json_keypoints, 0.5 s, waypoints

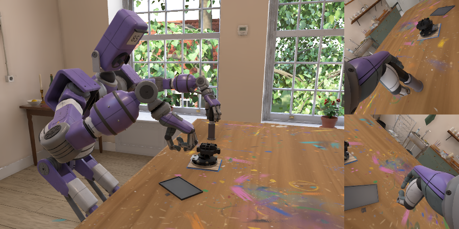R 561 -288 943, 1 1 -100, 96 26 1, 0, tips 18 36 107, 18 58 108, 6 43 74, -10 40 66. L 506 430 882, 5 0 -100, -76 65 -4, 60, tips 15 -9 124, 24 -84 126, 7 -85 125, -10 -40 65. Base. Camera 816 -1068 1256, -34 91 -22, 94 34 -1
{"right": {"points": [560.0, -288.9, 1063.4, 551.3, -290.9, 943.3, 570.6, -285.6, 943.5], "thumb": [18.0, 36.2, 106.9], "index": [18.2, 58.5, 108.4], "middle": [6.1, 43.4, 73.9], "ring": [-10.0, 40.1, 66.1]}, "left": {"points": [500.2, 430.7, 1001.4, 475.7, 456.6, 880.0, 536.6, 404.2, 883.1], "thumb": [14.6, -9.1, 124.1], "index": [24.1, -84.4, 125.6], "middle": [6.5, -84.6, 125.3], "ring": [-10.2, -40.4, 65.2]}, "base": [0.0, 0.0, 0.000]}

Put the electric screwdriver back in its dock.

{"right": {"thumb": [17.9, 36.2, 106.9], "index": [17.9, 58.1, 108.2], "middle": [6.5, 43.3, 74.6], "ring": [-10.0, 40.2, 65.5]}, "left": {"points": [500.0, 431.0, 1036.4, 475.2, 457.0, 915.0, 536.6, 404.3, 918.2], "thumb": [14.6, -9.0, 124.1], "index": [24.1, -84.6, 125.6], "middle": [6.6, -84.9, 125.3], "ring": [-10.2, -40.4, 66.3]}, "base": [-0.1, -0.1, 0.000]}
